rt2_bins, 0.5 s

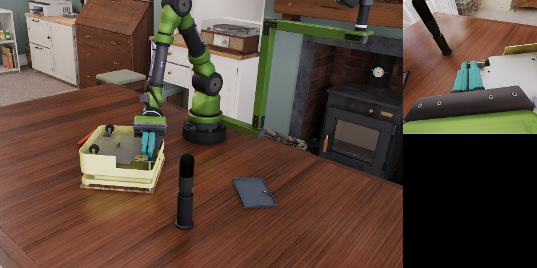R 392 115 866, 67 61 -41, 67 -74 0, 6. Camera 1057 870 1362, -70 -59 -40, -66 75 5

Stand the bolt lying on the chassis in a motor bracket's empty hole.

0 128 128 130 129 127 128 198
